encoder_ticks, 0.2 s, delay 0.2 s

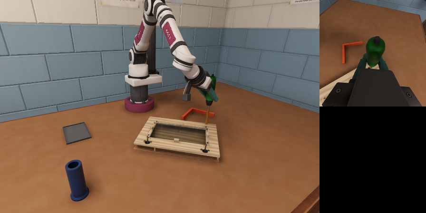R joints 6 40 93 -106 -86 73, 408 132 173, -13 73 -67, 98 17 0, 31. Camera 873 -397 426, -78 48 -40, 52 86 2
2117,2498,3105,842,1068,2875,31

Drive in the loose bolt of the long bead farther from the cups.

2118,2510,3104,842,1075,2865,0
